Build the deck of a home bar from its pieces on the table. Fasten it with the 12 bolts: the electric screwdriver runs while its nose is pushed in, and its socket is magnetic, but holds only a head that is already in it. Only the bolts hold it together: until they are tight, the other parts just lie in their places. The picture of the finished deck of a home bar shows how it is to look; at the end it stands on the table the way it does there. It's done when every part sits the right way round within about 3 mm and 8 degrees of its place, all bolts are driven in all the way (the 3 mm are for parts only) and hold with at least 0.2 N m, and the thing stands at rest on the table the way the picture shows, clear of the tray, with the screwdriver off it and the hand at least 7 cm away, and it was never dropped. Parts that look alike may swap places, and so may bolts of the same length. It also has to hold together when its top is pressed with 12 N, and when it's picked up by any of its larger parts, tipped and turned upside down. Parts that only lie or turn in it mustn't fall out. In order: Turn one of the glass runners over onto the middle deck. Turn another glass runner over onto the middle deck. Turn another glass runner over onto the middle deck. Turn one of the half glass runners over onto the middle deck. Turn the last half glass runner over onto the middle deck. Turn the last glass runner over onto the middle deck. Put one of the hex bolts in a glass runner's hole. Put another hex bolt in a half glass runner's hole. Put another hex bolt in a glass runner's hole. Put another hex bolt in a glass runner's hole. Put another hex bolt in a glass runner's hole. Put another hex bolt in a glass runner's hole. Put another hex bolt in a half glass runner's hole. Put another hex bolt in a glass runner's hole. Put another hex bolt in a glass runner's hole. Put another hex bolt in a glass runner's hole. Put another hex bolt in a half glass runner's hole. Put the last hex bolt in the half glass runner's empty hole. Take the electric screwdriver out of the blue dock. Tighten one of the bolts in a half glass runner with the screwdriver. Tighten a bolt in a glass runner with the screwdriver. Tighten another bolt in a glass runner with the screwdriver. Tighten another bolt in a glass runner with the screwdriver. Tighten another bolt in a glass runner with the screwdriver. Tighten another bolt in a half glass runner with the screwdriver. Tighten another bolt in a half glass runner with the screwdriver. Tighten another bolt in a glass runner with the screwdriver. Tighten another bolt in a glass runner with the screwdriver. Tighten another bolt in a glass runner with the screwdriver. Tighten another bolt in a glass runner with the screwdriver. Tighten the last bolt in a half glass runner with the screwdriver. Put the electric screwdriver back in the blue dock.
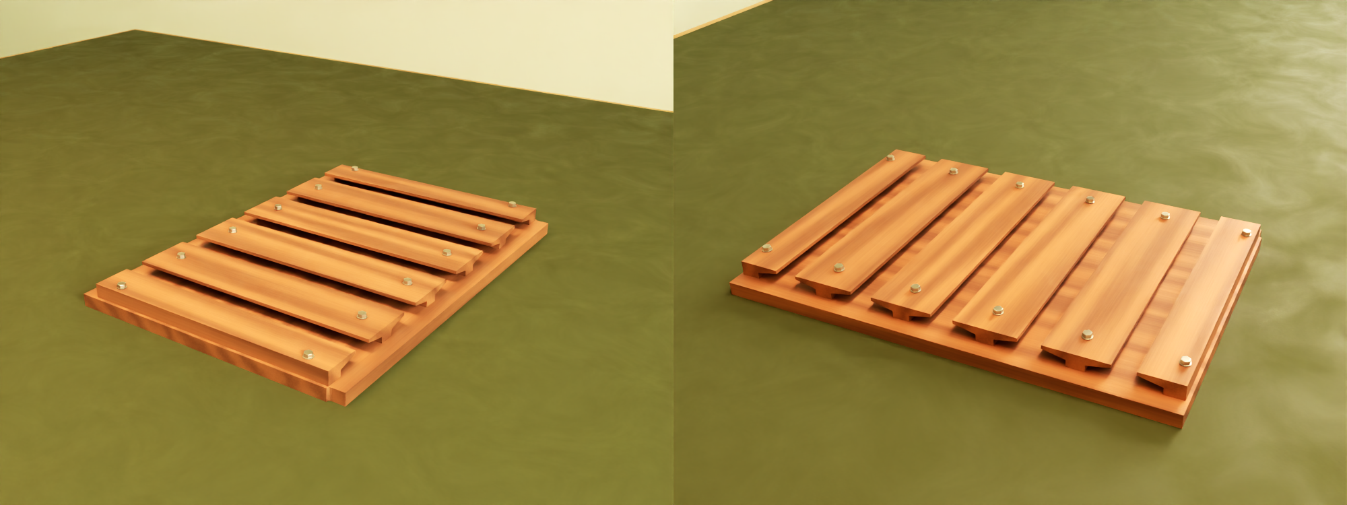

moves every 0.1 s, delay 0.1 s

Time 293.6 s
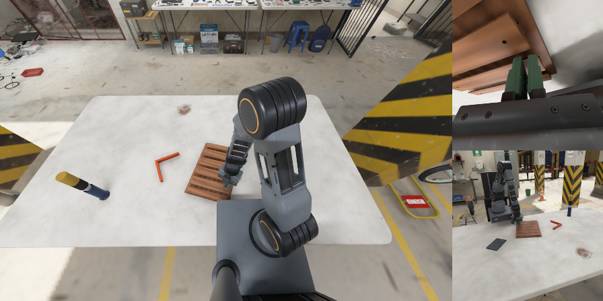C557 R501679310484595473586500450006e520552300

hold
hold
hold
hold
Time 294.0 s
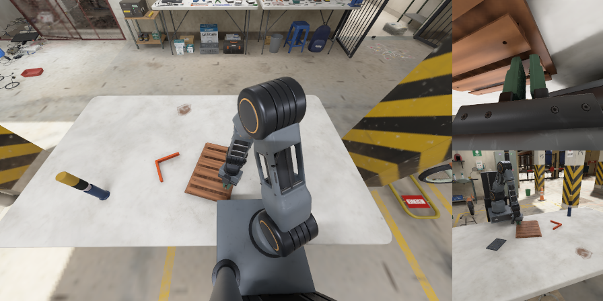C557 R501680310484595473586500450010e520552300

hold
hold
hold
hold
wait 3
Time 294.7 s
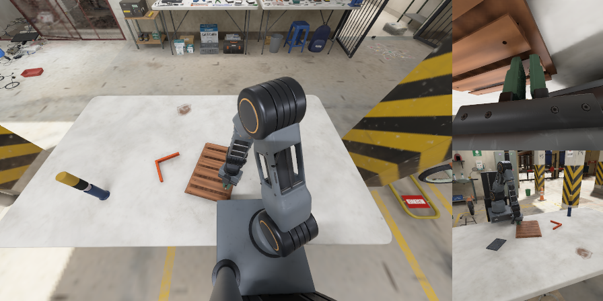C557 R501680310484595473586500450010e520552300

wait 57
R500499500
R501496500
R502490502501501499500
R506484506501504496500
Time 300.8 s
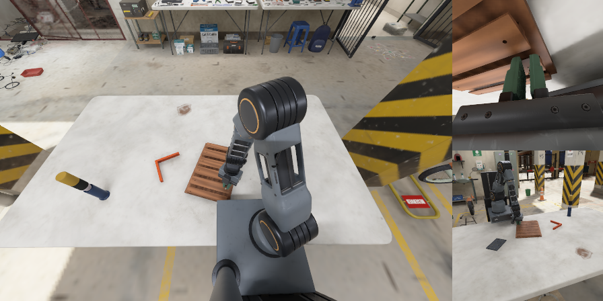C557 R501679310484595473586500450010e520551299

R511482511501507493500
R516485517501510489500
R520489521502513487503
R522493523502514486500
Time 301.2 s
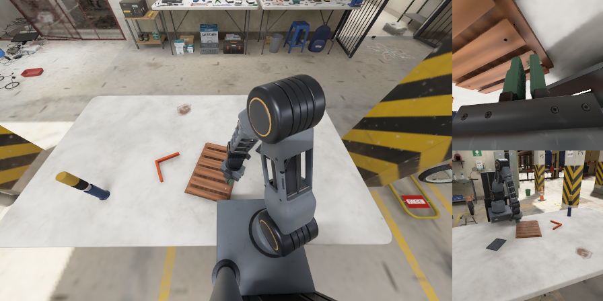C557 R505672314491597476581493442010e524547294

R522495523502514486500
R522496523502514486500
R522496523502514486500
R523496523502514486500
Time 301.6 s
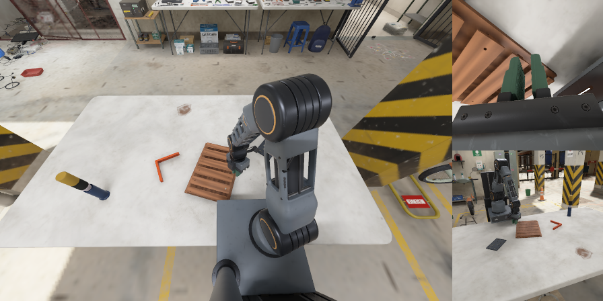C557 R514670324506598480565481426013e526547295

R523497523502514486500
R522498522502514486500
R521499522503514485500
R520500521502514486500
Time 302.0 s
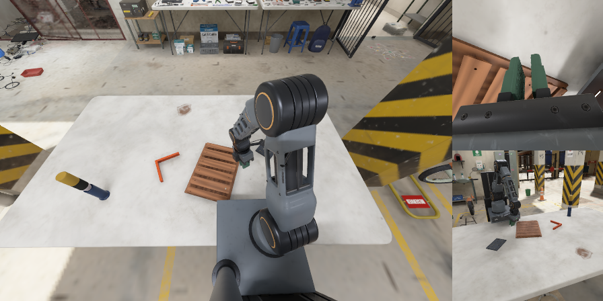C557 R523668333521596480544473414013e527549299

R520500520502514486500
R520499521502514486500
R519500522502513486500
R519500522502513486500
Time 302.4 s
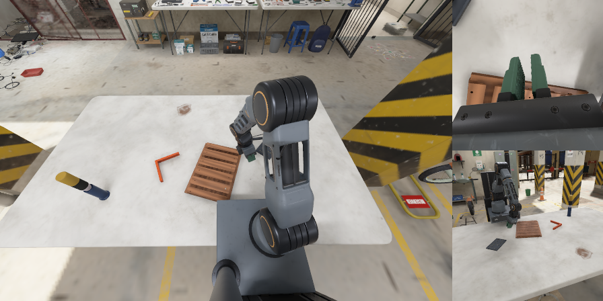C557 R532668342536591477520469407013e527554306

R519501521502514486500
R519501521503514486500
R519502521503514486500
R519502521502514486500
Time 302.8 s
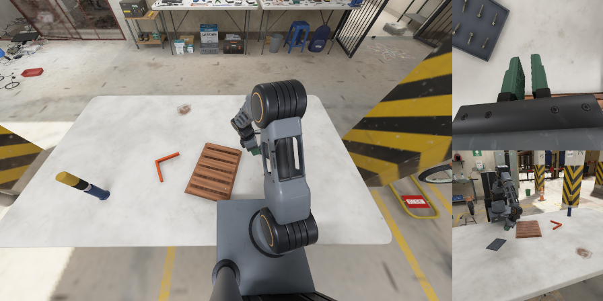C557 R539668350546584473498470405013e528560313

R520503522502514486500
R520505522502513486500
R519506522502513486500
R519505522502513486500
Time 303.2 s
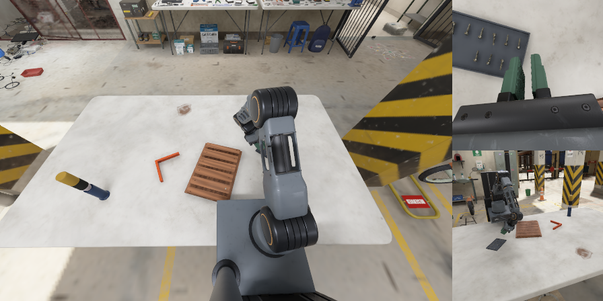C557 R548669360557574464470478407013e529570322

R518505523502514486500
R518507523502514487500
R517509521503513487500
R516511519502512487500
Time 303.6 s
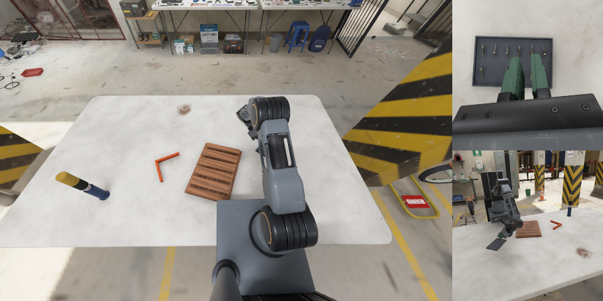C557 R555671370563563454449489415013e532584330

R513513515502510490500
R508514509501506494500
R504511504
R501506501500500499500
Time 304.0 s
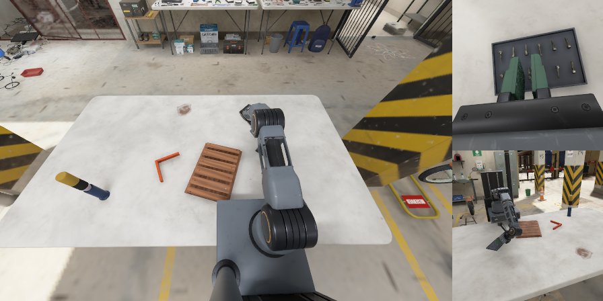C557 R560676376564555446436499423013e534599335

R500502500
hold
hold
hold
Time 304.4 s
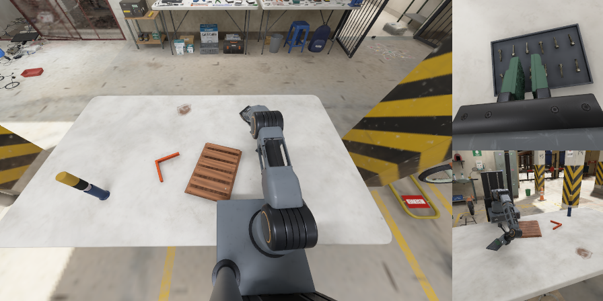C557 R561678377564554446436500423013e534601335

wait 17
R500502500
R500505500
R500506500
R500505500
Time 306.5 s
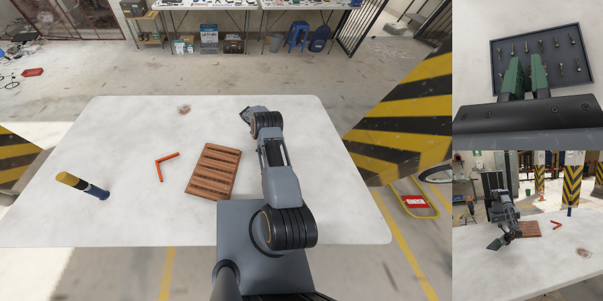C557 R561679377564554446436500423013e534601335

R500504500
R500503500
hold
R500501500
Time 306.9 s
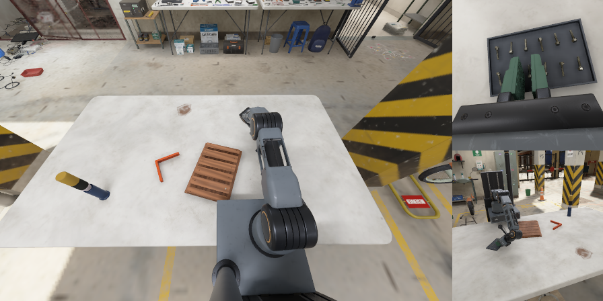C557 R561681377564554446436500423013e534603336

R500501500500499500487
hold
hold
hold
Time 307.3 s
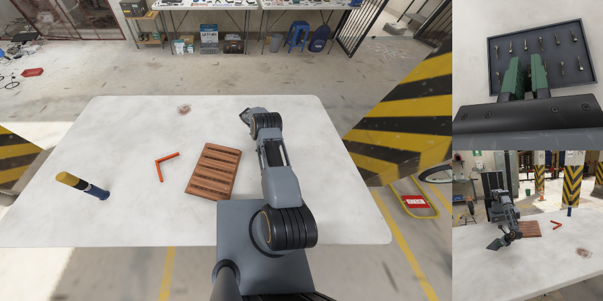C557 R561681377565554447437500423013e534603336

hold
hold
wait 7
R500499500
R500495500
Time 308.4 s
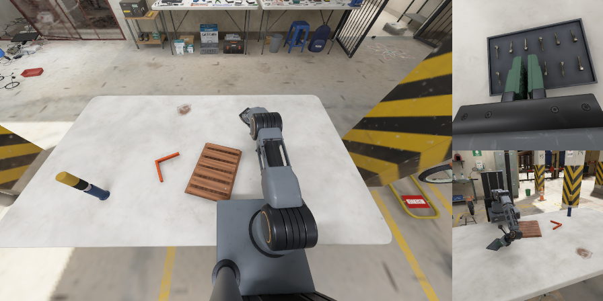C557 R561681377565554447437500423006e534603336

R500489500501500501500
R497482498502499503500
R492478496504498507500
R485479495506497512500
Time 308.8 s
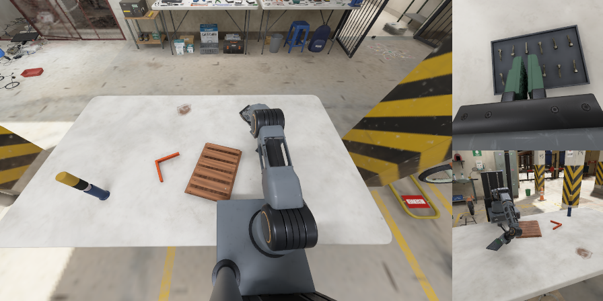C557 R560676376564557449438499422006e534598335

R481484494508496515500
R480489493509496516500
R480491492509495517500
R480493492509495517500
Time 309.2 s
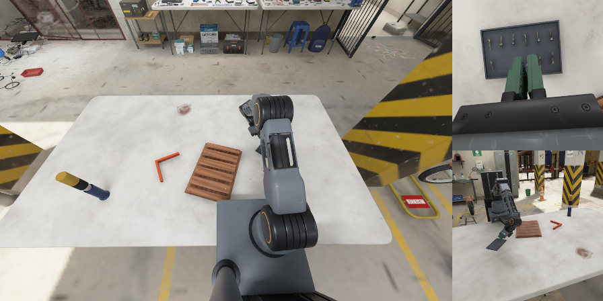C557 R552670373552575460443496418006e533581329

R479494493509495517500
R480496494509495517500
R481497494508496517500
R480498494508496518500
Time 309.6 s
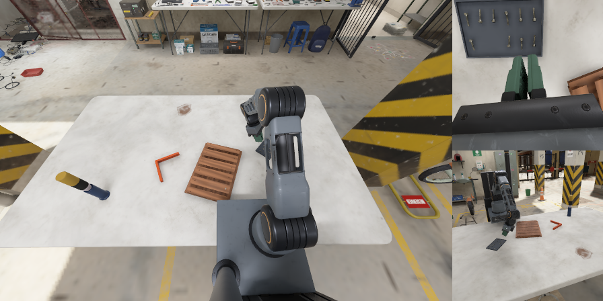C557 R544668370534590474451493413006e534568321

R479499494509495517500
R479500494509495517500
R479500494509495517500
R480501494509495517500
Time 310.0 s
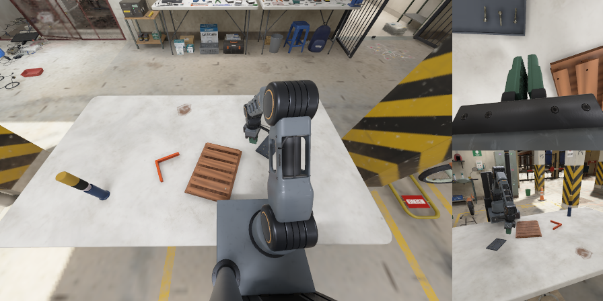C557 R535668368512598487458493409006e535560314

R479502494509495517500
R479503494509495517500
R480504494509495517500
R480507494509495517500
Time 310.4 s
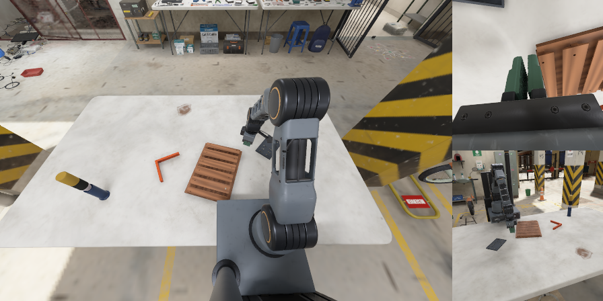C557 R526669365488599500467496406006e536556310

R480510495508496517500
R483515496507496514500
R487517497505497509500
R493515498502499505500
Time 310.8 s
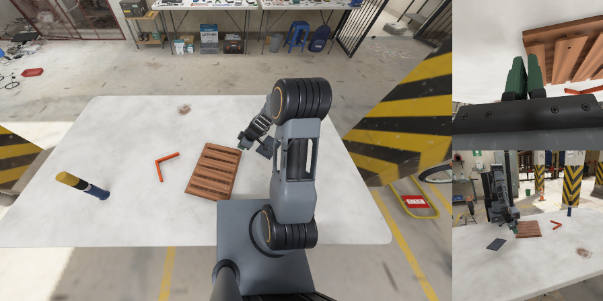C557 R519673363468594508473499404006e538556310

R497511498
hold
R500502500
hold
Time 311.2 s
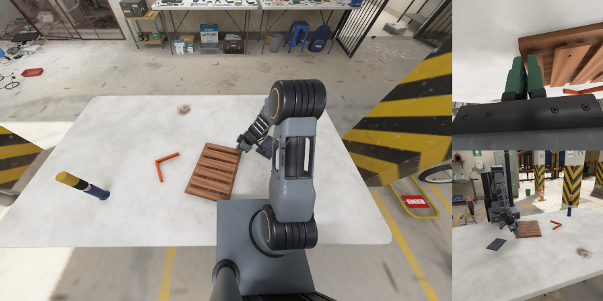C557 R517678362464593510474500404006e538559313

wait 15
R501501500
hold
R501502500
R500502500
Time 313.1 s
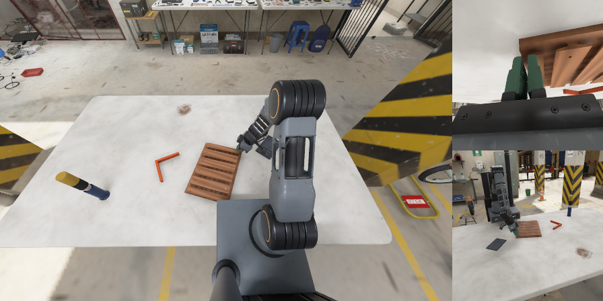C557 R517678362464593509474500404006e538559314

R500502500
hold
R500502500
R500503500
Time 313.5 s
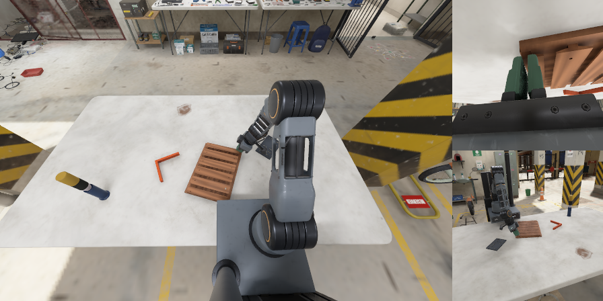C557 R517679362464593510474500404006e538560314

hold
R500502500
hold
R501502500500500500514
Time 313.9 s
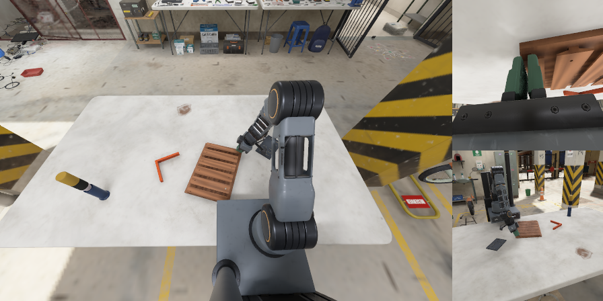C557 R517680362464593509474500404006e538560315

R501501500501500500504
hold
hold
hold
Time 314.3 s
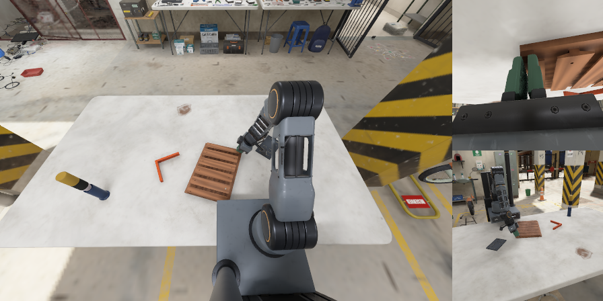C557 R518680362464593510474500404007e538561315

hold
hold
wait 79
R500499500
R500496500
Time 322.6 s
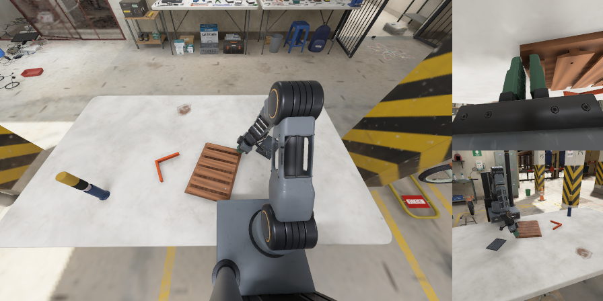C557 R518680362464593510474500404010e538561315

R500492500499500499500
R503485500498501497500
R507479500496502495500
R512481501494503491500
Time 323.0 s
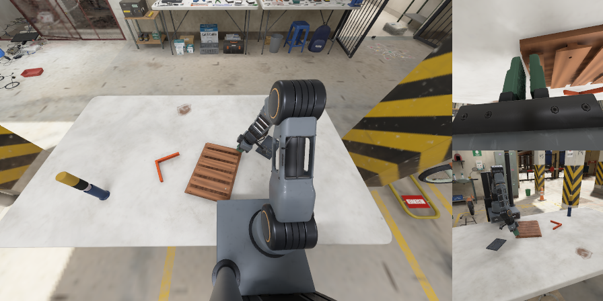C557 R518677362466593509473500404010e538558313

R516487503492505486503
R518492504491506484500
R519493504490506484500
R520495504490506484500
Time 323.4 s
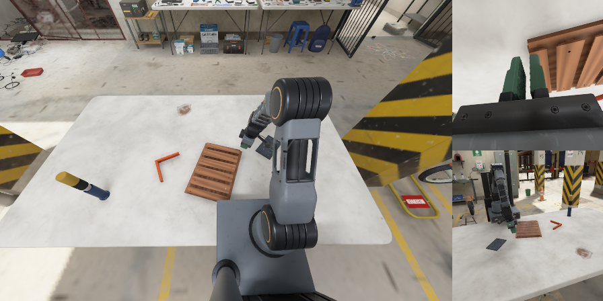C557 R524671363483599501466495406010e537556309

R519497505490506484500
R519498504490506484500
R519498504490505484500
R518499504491505484500
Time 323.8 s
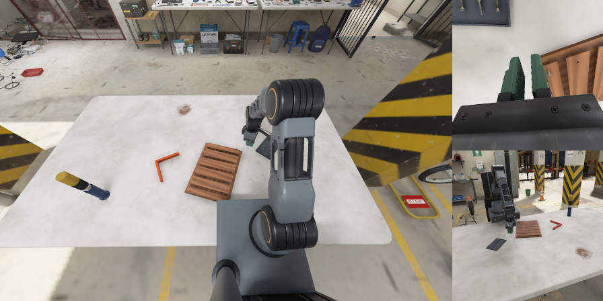C557 R533669365505599488457491410013e536558312

R517500505491506484500
R517501504491506484500
R518502504490506484500
R518502504490506484500
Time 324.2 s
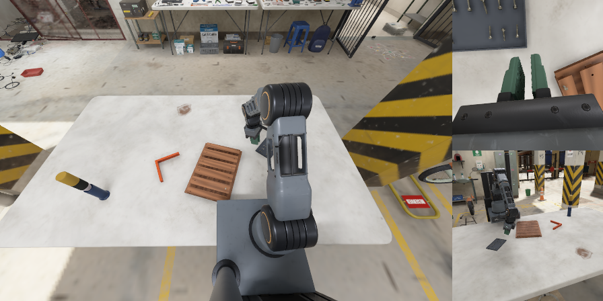C557 R539668367524594475449491415013e534565318

R517503504491505484500
R517504504491505484500
R517505504490506484500
R517507505490506484500
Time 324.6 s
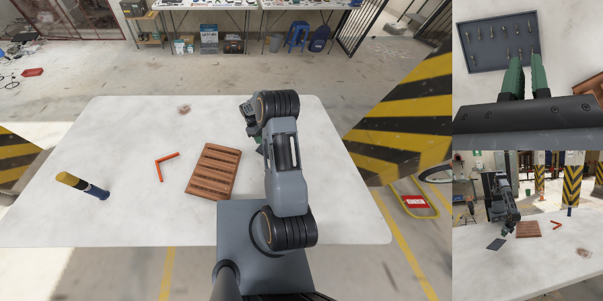C557 R547669369544580459439493421013e533574325

R517509505491505484500
R516512504491505485500
R515515503492505487500
R510515502495503491500
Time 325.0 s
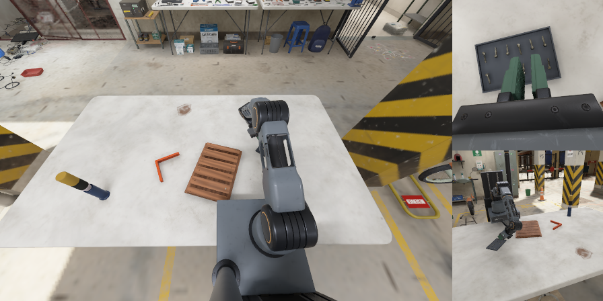C557 R554673371556562445431498427013e533589332

R505513501498501496500
R502508500
R501504500
R500501500500500500500
